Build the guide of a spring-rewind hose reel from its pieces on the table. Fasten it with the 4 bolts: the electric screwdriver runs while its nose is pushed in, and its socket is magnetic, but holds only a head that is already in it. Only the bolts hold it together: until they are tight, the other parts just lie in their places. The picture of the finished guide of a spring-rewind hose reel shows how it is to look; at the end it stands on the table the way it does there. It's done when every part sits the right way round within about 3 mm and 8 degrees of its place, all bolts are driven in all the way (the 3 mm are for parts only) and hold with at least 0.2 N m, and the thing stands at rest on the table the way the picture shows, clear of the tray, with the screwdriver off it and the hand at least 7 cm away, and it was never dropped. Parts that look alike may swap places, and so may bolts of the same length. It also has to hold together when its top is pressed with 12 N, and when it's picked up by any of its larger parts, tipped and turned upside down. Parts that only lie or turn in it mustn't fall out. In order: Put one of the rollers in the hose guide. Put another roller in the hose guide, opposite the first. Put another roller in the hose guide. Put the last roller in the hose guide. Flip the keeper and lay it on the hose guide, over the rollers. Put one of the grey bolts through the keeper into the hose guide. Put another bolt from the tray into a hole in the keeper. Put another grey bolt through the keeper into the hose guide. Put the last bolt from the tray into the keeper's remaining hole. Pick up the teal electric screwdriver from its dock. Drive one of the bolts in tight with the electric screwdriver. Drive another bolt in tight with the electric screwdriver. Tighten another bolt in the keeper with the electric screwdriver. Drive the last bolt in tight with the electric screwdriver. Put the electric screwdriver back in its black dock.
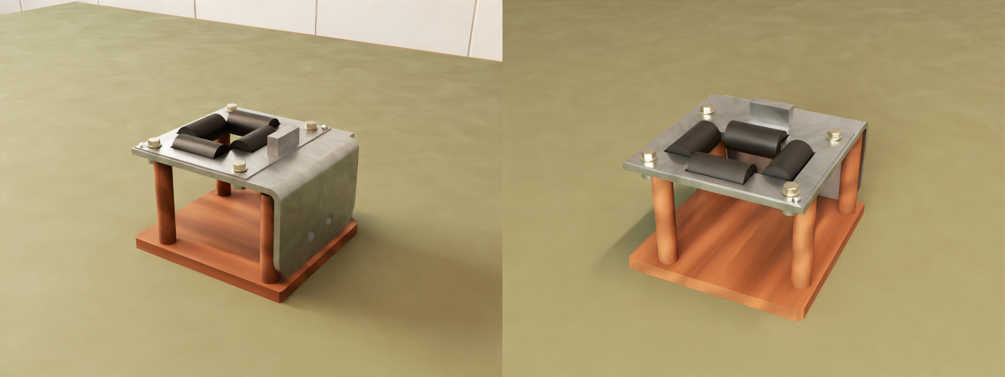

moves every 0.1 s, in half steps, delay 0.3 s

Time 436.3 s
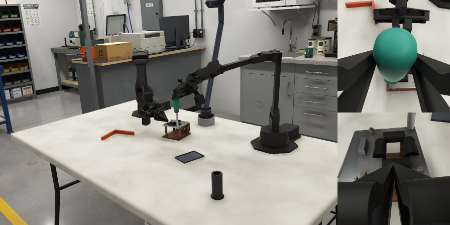C516 R495641681571551451447493415000 L501602662439562549565504576034

hold
L503528497
hold
L503528497
hold
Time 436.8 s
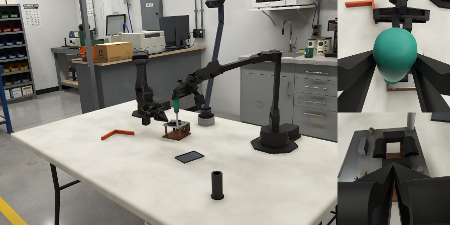C516 R495641681571551451447493415000 L501602662439562549565503576034

L504530496497500492500
hold
L504530496
L504532496
L506532497497502492500
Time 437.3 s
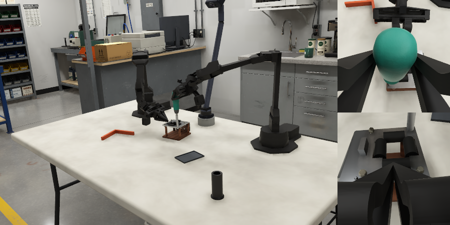C516 R495641681571551451447493415000 L501603662439562549565503576034

hold
hold
hold
hold
hold
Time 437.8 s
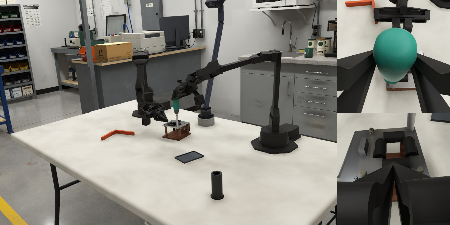C516 R495641681571551451447493415000 L501603662439562549565503576034

hold
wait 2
L504512498498502496500
L501466501500500506500
L501436501503500511500
L501424501505500513500
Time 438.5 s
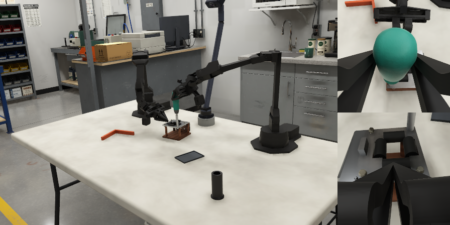C516 R495641681571551451447493415000 L501603662439562549565503576034

L504422507503502514500
L509418514505502513500
L518420531503506514500
L534432554503514514500
L543442571503518514500
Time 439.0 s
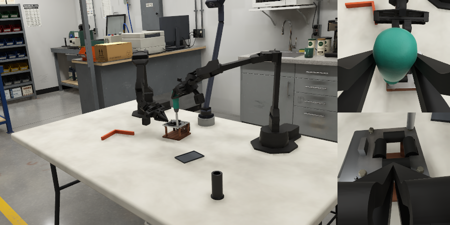C516 R495641681571551451447493415000 L501600662439562550565503576034

L547448578503520514500
L545456571505518513500
L538460553
L529460533505508513500
hold
